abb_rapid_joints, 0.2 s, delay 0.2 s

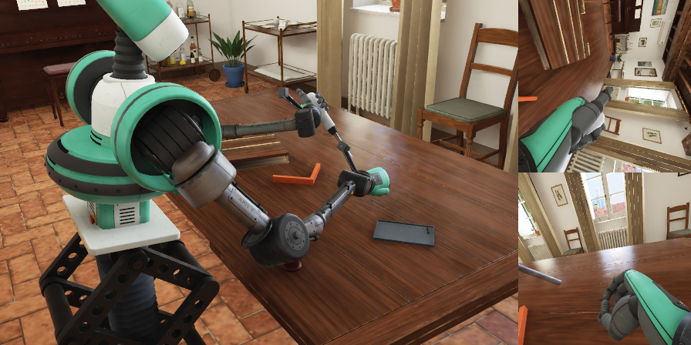R joints 40 19 -35 75 38 -28 50, 674 -40 61, 27 73 -63, 96 -23 14, 0, tips 18 41 105, 19 54 106, 6 45 62, -10 43 56, -22 42 51. L joints 58 13 -55 77 137 90 33, 691 178 285, 89 23 40, -4 -83 56, 0, tips 69 -94 79, 21 -34 76, 5 -28 65, -11 -27 61, -26 -31 67. Torso joints 234. Base. Camera -230 -1033 706, 44 79 -41, 86 -50 -4
T_ROB_R: MoveAbsJ [39.5,18.6,-35.0,74.8,38.0,-28.0,50.3], vmax, fine, tool0;
T_ROB_R: g_MoveTo 0.0;
T_ROB_R: Set_thumb [17.6,41.4,104.8];
T_ROB_R: Set_index [19.0,53.9,106.4];
T_ROB_R: Set_middle [6.4,44.7,62.4];
T_ROB_R: Set_ring [-10.4,42.6,56.0];
T_ROB_R: Set_little [-21.8,41.6,50.7];
T_ROB_L: MoveAbsJ [57.8,13.3,-54.6,77.0,136.9,90.3,33.1], vmax, fine, tool0;
T_ROB_L: g_MoveTo 0.0;
T_ROB_L: Set_thumb [69.0,-93.8,78.7];
T_ROB_L: Set_index [21.1,-34.2,76.0];
T_ROB_L: Set_middle [5.3,-28.4,64.6];
T_ROB_L: Set_ring [-10.6,-26.8,60.8];
T_ROB_L: Set_little [-26.5,-30.6,66.7];
Set_torso [234.3];
Set_base [0.0,0.0,0.0];

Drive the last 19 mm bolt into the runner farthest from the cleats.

T_ROB_R: MoveAbsJ [49.4,18.0,-45.7,59.2,93.2,-17.5,0.6], vmax, fine, tool0;
T_ROB_R: Set_thumb [20.2,54.0,97.3];
T_ROB_R: Set_index [22.1,41.7,97.9];
T_ROB_R: Set_middle [6.3,44.7,62.4];
T_ROB_R: Set_ring [-10.6,42.8,56.0];
T_ROB_R: Set_little [-21.1,40.8,51.3];
T_ROB_L: MoveAbsJ [58.0,12.7,-54.2,76.3,137.5,89.8,33.2], vmax, fine, tool0;
T_ROB_L: Set_thumb [64.4,-95.4,80.5];
T_ROB_L: Set_index [21.2,-34.4,70.4];
T_ROB_L: Set_middle [5.1,-30.9,59.4];
T_ROB_L: Set_ring [-11.0,-28.1,56.9];
T_ROB_L: Set_little [-26.6,-31.8,62.8];
Set_base [0.0,-0.1,0.0];
